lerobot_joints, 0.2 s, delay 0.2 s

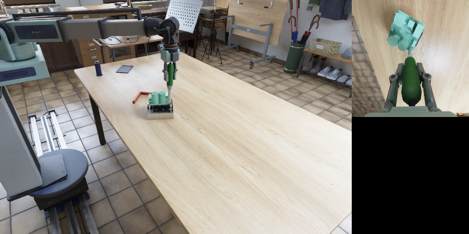R joints 42 94 170 170 -1 -95 -134, 636 -538 999, -2 0 -100, 100 3 -2, 30. Torso joints 680. Base. Camera 142 -1405 1428, 43 71 -55, 86 -52 1
{"j1.pos": 42.3, "j2.pos": 94.0, "j3.pos": 170.3, "j4.pos": 170.3, "j5.pos": -0.7, "j6.pos": -94.6, "j7.pos": -134.2, "grip.pos": 32, "t1.pos": 680.0, "forward.pos": 0.0, "left.pos": 0.0, "turn_left.pos": 0.0}

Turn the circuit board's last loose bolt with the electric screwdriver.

{"j1.pos": 42.4, "j2.pos": 93.7, "j3.pos": 168.8, "j4.pos": 168.8, "j5.pos": 0.3, "j6.pos": -93.2, "j7.pos": -134.2, "grip.pos": 0, "t1.pos": 679.8, "forward.pos": 0.0, "left.pos": -0.1, "turn_left.pos": 0.0}
